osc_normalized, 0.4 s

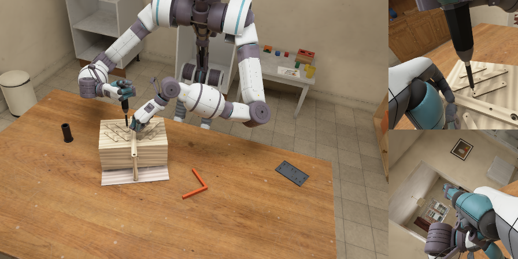R 566 -112 401, -57 81 10, 82 57 7, 0, tips 84 117 98, 32 51 83, 7 44 70. L 609 -104 202, -9 -25 -96, -94 34 0, 0, tips 24 -46 133, 27 -71 135, 8 -54 93. Base. Camera 1587 381 1150, -74 -17 -65, -29 95 8

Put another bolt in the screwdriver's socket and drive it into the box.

[-0.004, -0.007, -0.030, 0.000, 0.000, 0.000, 1.00, 0.000, 0.000, 0.000, 0.000, 0.000, 0.000, 0.000, 0.000, 0.000, 0.000, 0.000, 0.000, 0.000, 0.000, 0.000, 1.00, 0.000, 0.000, 0.000, 0.000, 0.000, 0.000, 0.000, 0.000, 0.000, 0.000, 0.000, 0.000]
